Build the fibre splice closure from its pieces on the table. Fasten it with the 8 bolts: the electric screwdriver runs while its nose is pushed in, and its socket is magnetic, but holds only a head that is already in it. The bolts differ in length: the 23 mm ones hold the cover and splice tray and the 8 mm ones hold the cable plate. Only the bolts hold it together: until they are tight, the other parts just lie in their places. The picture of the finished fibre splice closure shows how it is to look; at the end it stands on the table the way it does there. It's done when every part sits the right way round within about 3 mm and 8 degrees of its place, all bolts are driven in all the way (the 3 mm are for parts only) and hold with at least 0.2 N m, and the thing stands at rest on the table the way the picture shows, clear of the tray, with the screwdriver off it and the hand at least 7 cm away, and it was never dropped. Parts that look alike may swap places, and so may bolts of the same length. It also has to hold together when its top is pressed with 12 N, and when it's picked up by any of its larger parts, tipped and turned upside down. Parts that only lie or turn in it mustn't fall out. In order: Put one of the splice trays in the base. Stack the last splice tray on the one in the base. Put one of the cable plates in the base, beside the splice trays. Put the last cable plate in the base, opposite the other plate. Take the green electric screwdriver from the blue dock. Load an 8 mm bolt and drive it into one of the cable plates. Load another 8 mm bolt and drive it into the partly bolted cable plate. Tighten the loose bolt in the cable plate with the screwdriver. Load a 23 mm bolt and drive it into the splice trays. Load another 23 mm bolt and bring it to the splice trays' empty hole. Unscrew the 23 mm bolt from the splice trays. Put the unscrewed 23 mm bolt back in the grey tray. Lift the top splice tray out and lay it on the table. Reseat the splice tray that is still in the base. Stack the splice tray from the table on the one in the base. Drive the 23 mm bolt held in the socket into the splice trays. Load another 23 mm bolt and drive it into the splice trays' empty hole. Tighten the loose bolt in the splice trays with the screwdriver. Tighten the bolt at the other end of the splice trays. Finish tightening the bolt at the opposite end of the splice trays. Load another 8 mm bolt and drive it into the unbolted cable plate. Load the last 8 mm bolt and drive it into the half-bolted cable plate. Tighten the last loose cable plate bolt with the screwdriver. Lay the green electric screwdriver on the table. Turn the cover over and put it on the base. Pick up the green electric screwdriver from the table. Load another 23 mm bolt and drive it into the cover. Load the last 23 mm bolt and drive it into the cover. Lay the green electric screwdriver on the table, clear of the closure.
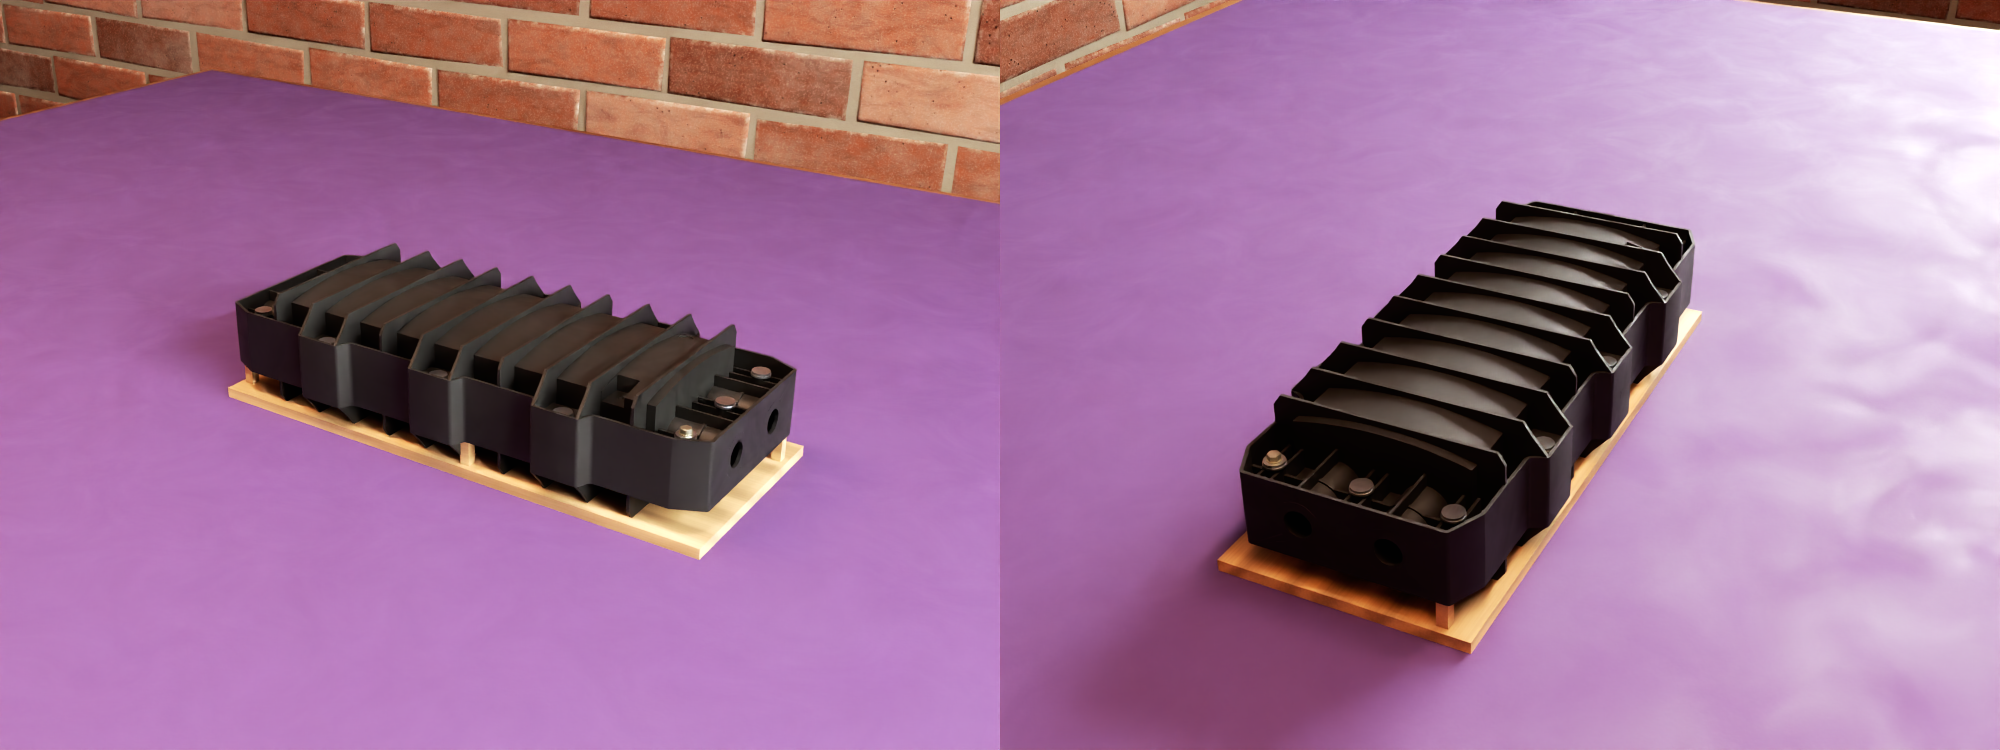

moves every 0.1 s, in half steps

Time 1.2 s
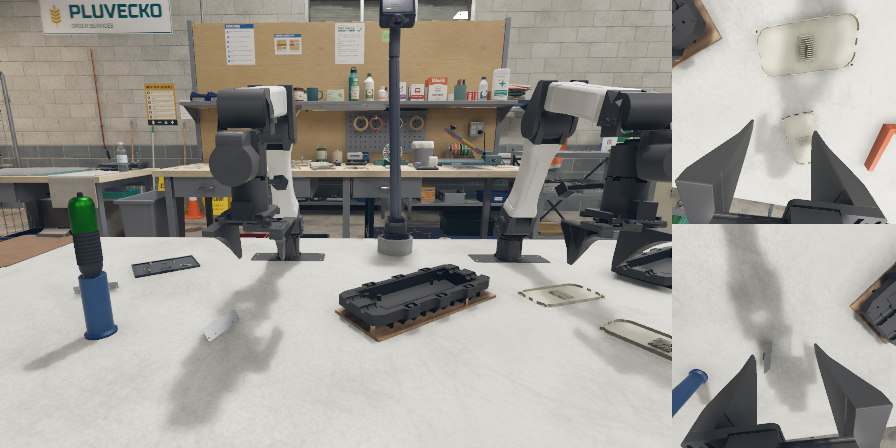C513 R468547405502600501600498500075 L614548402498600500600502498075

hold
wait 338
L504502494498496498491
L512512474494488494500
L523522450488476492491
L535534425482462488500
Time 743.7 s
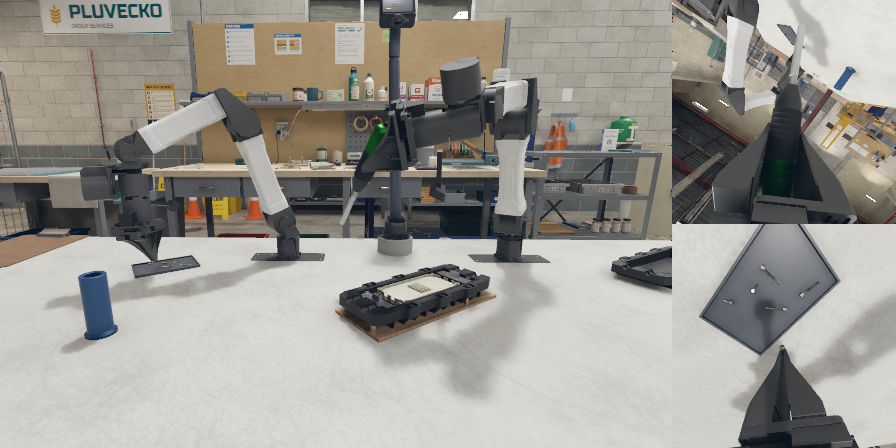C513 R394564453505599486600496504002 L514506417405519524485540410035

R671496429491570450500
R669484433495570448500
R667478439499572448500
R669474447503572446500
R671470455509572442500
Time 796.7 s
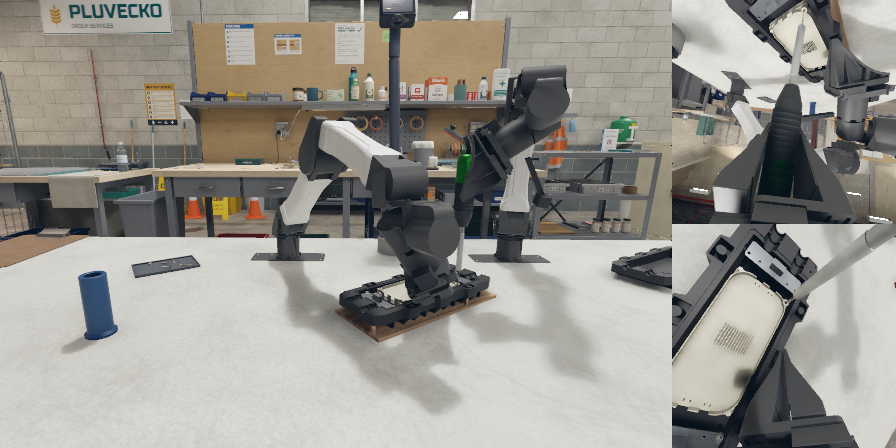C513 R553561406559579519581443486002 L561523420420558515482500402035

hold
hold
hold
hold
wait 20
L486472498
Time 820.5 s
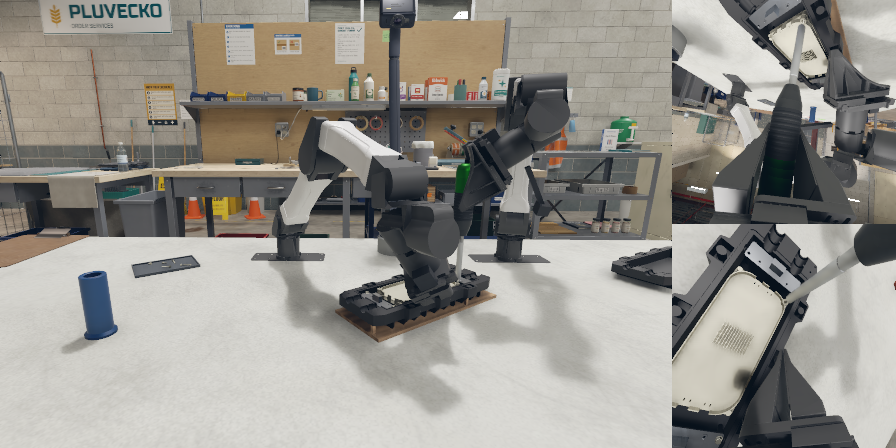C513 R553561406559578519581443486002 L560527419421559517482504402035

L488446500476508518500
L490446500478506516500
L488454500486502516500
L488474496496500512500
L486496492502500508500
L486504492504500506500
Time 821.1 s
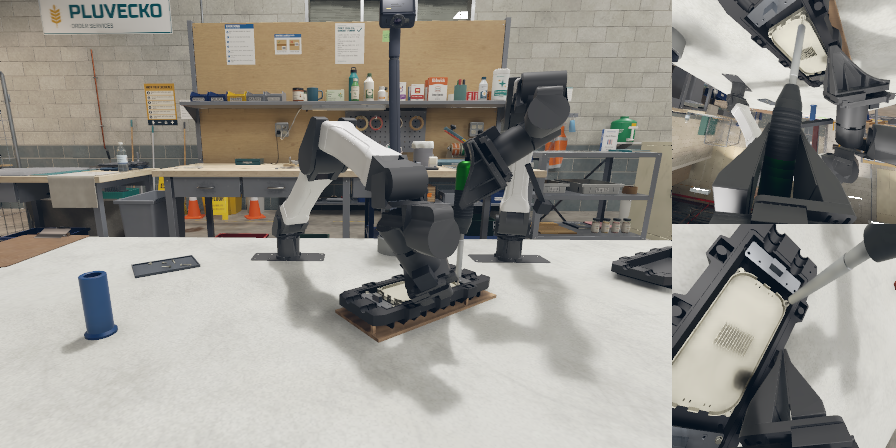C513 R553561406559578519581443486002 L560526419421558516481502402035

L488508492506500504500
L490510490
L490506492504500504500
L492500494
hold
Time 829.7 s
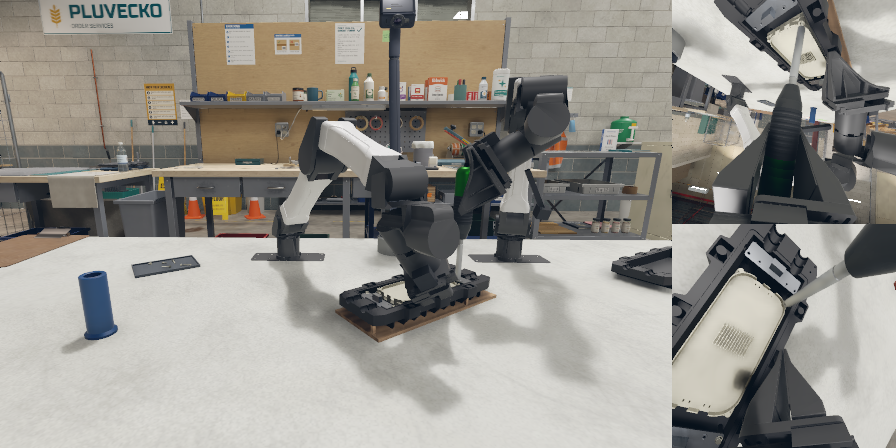C513 R553561406559578519581443486002 L560529418421559518481504402035

hold
L509548458
L509548460486502488500
L511548468490502488500
L512548476496502486500
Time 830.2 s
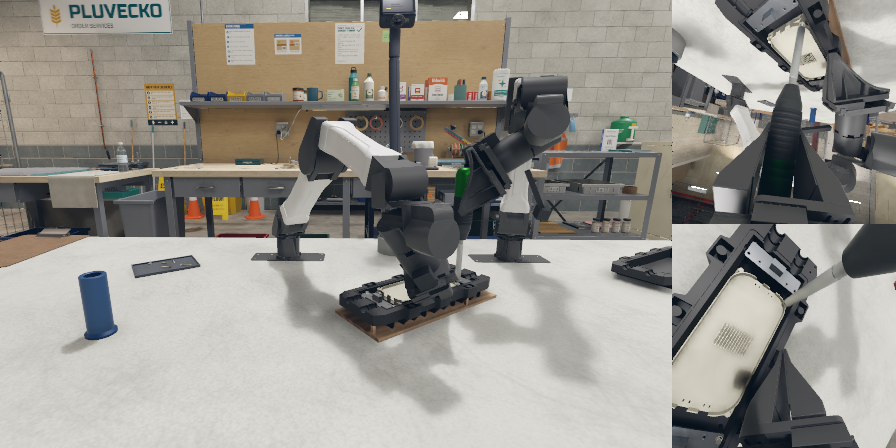C513 R553561406559578519581443486002 L560529418422559518481505402035

L514550488504500486500
L514550498510498484500
L514550500
L514548500510498484500
hold
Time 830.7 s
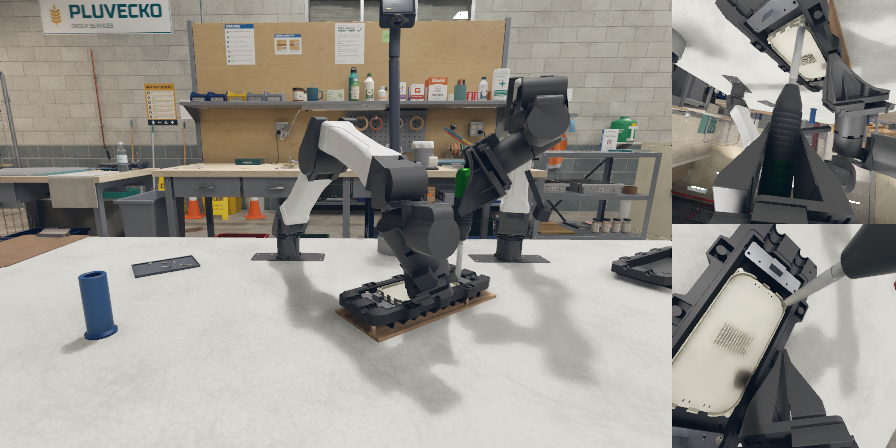C513 R553561406559578519581443486002 L560529418422559518481506402035

hold
hold
L514542498508498486500
L508520500504498492500
L504504500500500498500
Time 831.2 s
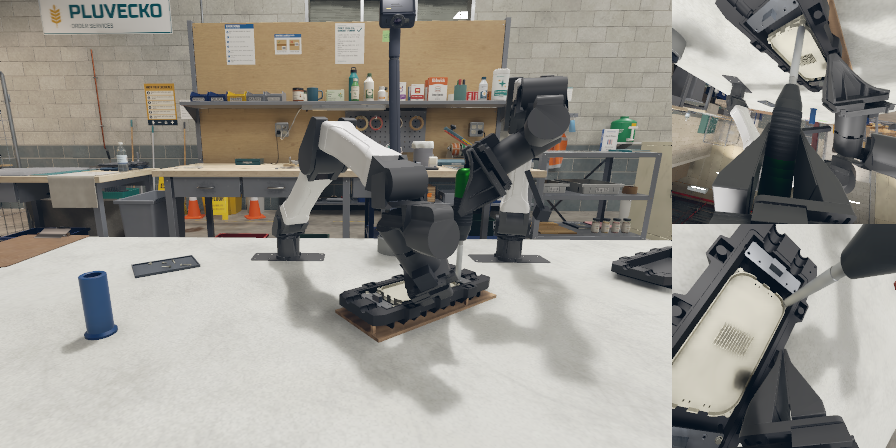C513 R553561406559578519581443486002 L560529418422559518481506402035

L504500500
hold
hold
hold
hold
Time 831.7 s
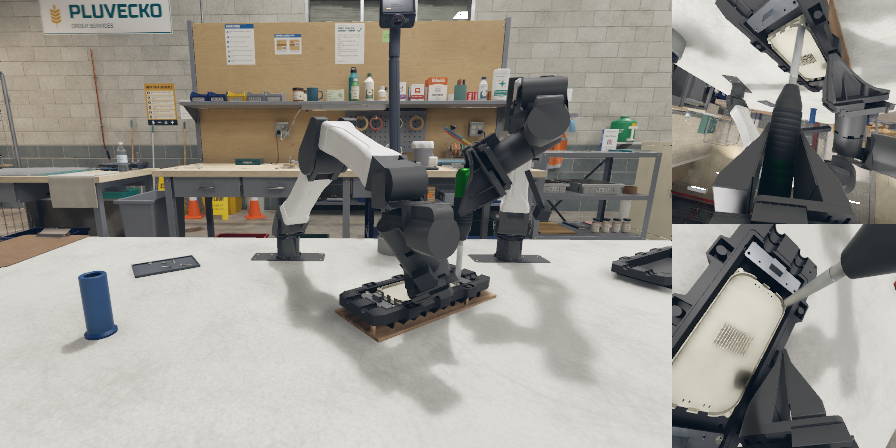C513 R553561406559578519581443486002 L560529418421559518481506402035

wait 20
L502504500
L502504498
L500494500496500500500
L496474502492500506500
L492458506488500512500
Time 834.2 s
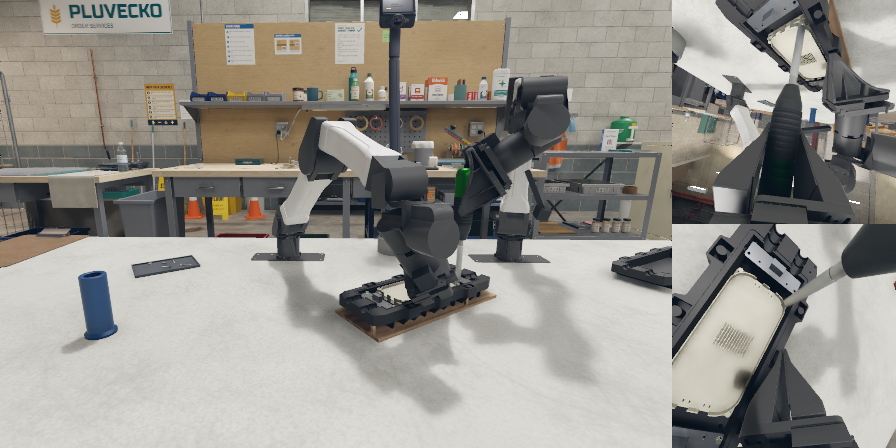C513 R553561406559578519581443486002 L560529418421559518481505402035

L488442508486502518500
L484430508484502522500
L482420510480502524500
L482414510478504526500
L482410510476504526500
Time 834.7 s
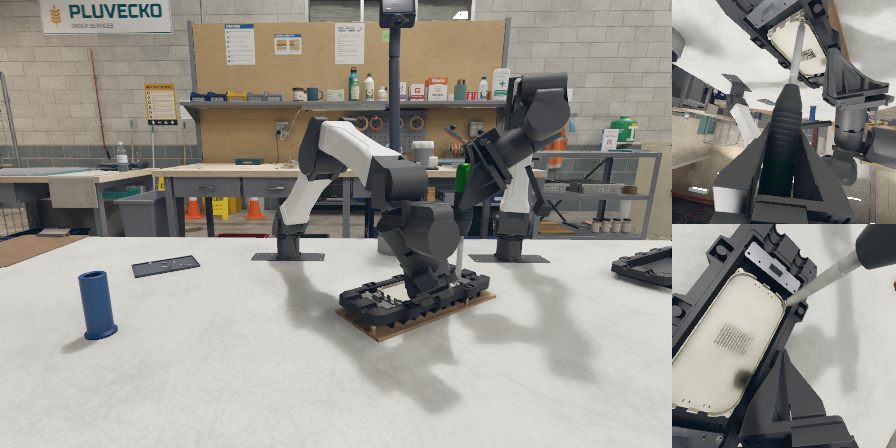C513 R553561406559578519581443486002 L560526419420558516481502402035

L484420508
L488434506482502518500
L490442504482502516500
L492442506482502514500
L494442506
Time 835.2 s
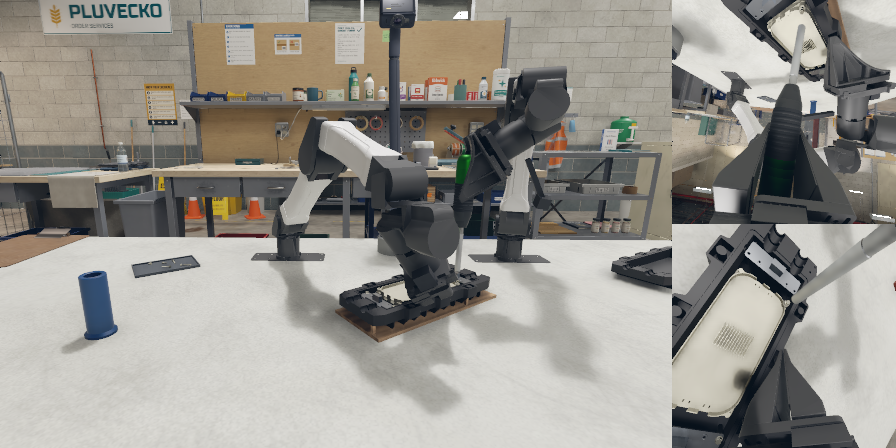C513 R553561406559578519581443486002 L560523420419557515481498402035

hold
hold
L492454504
hold
hold
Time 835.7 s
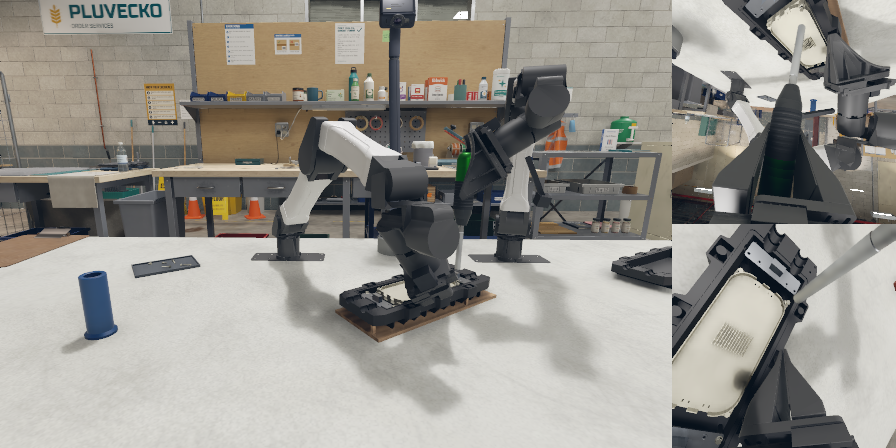C513 R553561406559578519581443486002 L560522420419557514481497402035

hold
hold
hold
hold
hold
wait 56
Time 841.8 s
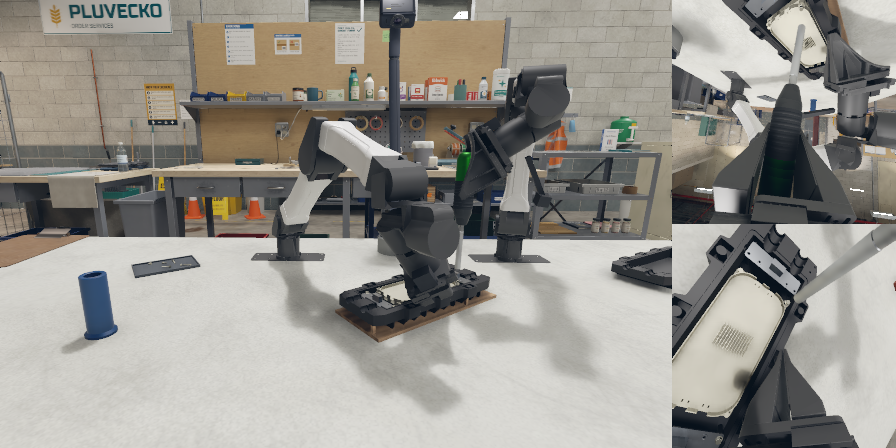C513 R553561406559578520581443486002 L560522420419557514481497402035

hold
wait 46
R482544500500500516500 L488458504492502512500
R484496502500500508500 L484462508500504512500
R484458504500502502500 L480460508504504514500
R484432506500502498500 L478456506
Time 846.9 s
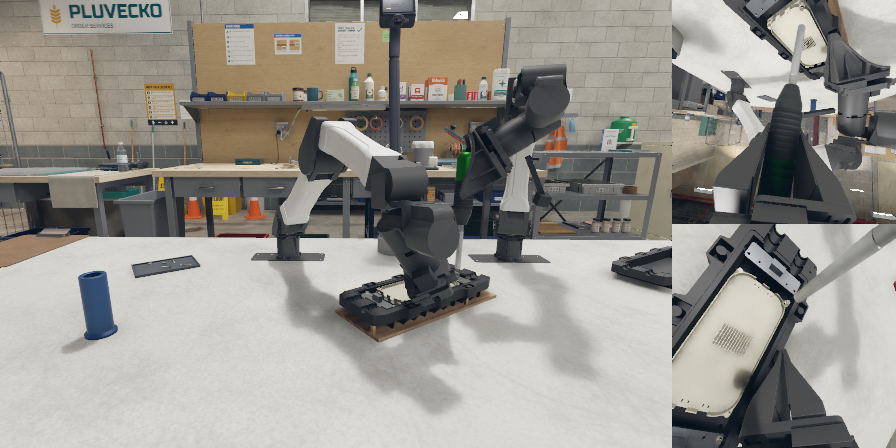C513 R553560406559578519580442485002 L560522421419557514481498402035

R474420502498504500506 L472448495500502516500
R454414487494506504500 L460444479498498520500
R426422473490510510506 L443440467500494526500
R393446466492516516500 L419436455505488532500
R363472468498522520500 L389428444511486540500
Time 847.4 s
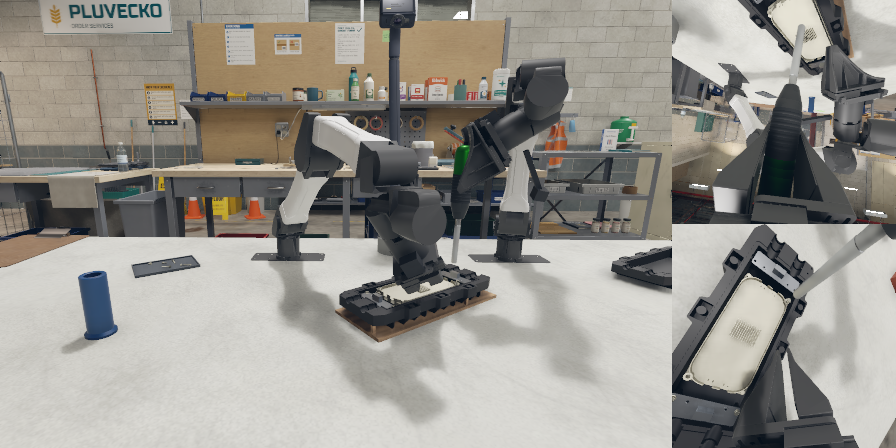C513 R546553404558579518581445481010 L558518419418555513485501401035

R344490471502524522500 L361418441517484548500
R334500483508526524500 L345406449523488552500
R334502493510526524500 L337396465529494555500
R338496505510524522505 L338386481533502555500
R342488517510524520500 L342380499533508555500
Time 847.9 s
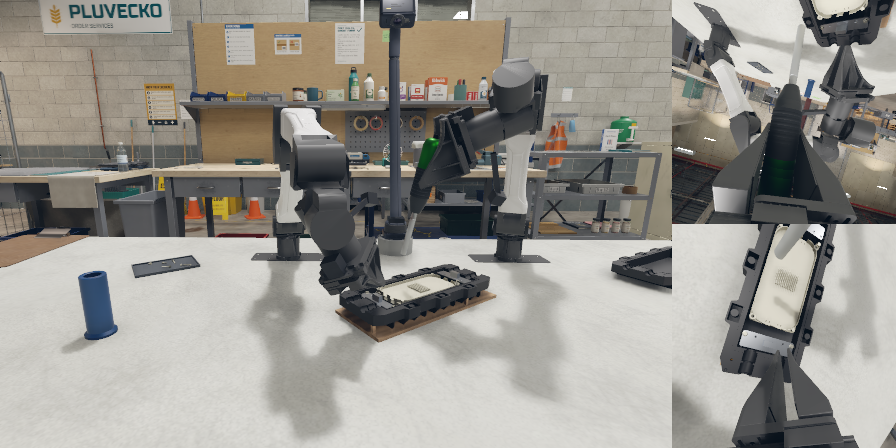C513 R521555397552584512581454464010 L538515413410541512494515401035

R345484529512524520500 L354384515533514551500
R349484539514524520497 L371392528529518543500
R353486551516524518500 L395406532521520536500
R357490561518524518500 L423420529511520528500
R361490573520524516500 L450434521
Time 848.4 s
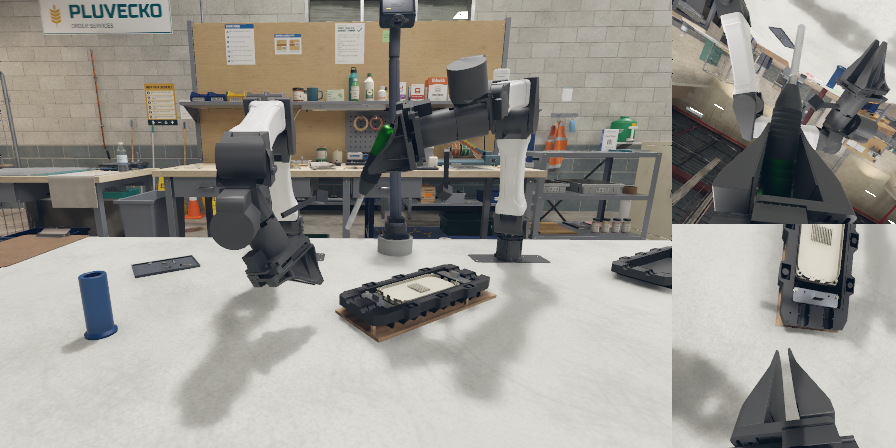C513 R491555401546588509576467444012 L515506416405521522487537408035

R364490584520524516500 L470444511
R370488594522524514500 L482450506
R376488604522524512500
R384488610522524512500 L488454504488510516500
R390488614522524512500 L490456504
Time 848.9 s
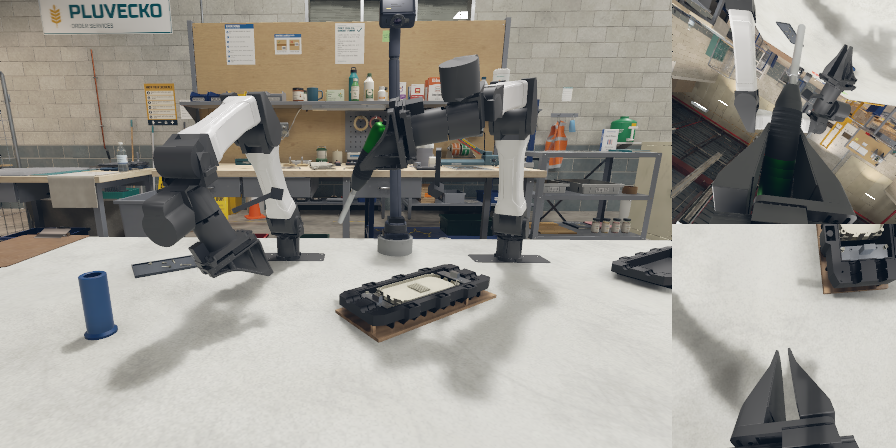C513 R467556414542590512564479426012 L513505417405519524485539409035

R390492602514526514500 L490458504
R383502580504530520500
R371510562496532526500
R359516549491536532500
R351520543487536538500
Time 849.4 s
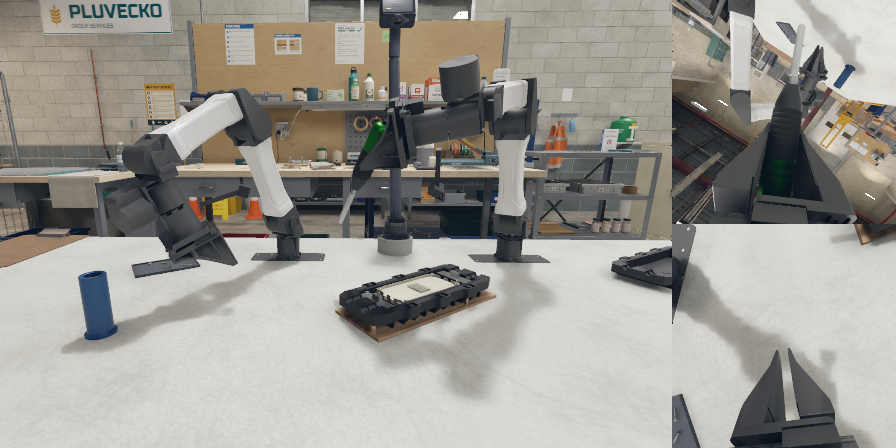C513 R448556428539592509548488413012 L513505417405519524485539409035

R347522545487538540500
R351520555489538542500
R353516563493538542500
R359512573495538542500
R363510582499538542500
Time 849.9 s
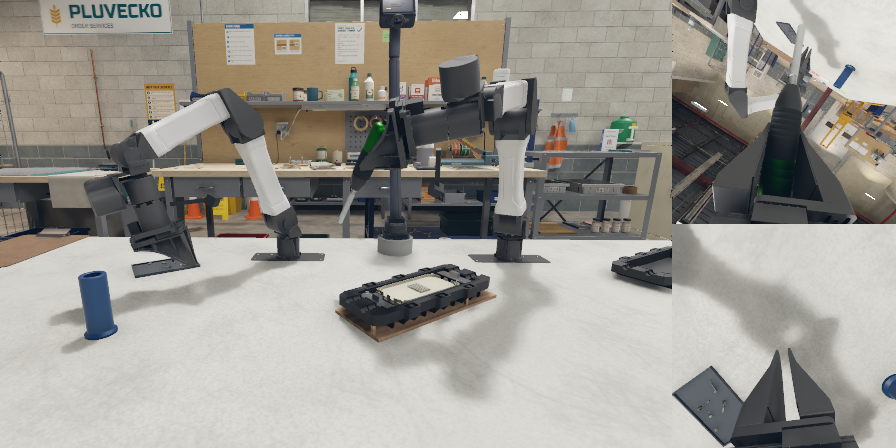C513 R420560439521598497522492403012 L513505417405519524485539409035

R368508590501540542500
R374504598503540540500
R384500604505540538500
R394498608507538536500
R412498602507534532500
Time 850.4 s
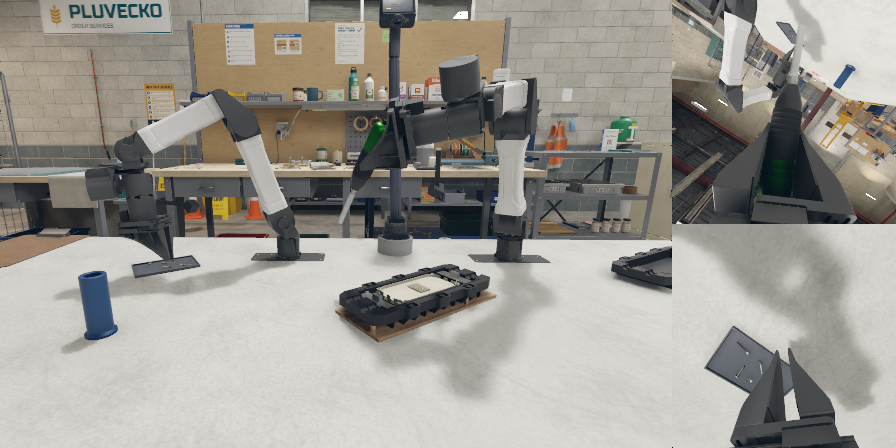C513 R399562457502600495496495400012 L513505417405519524485539409035

R430502589505528528500
R455512567506520518500
R479528544506512506500
R496532526504506500500
R500528514504502498500
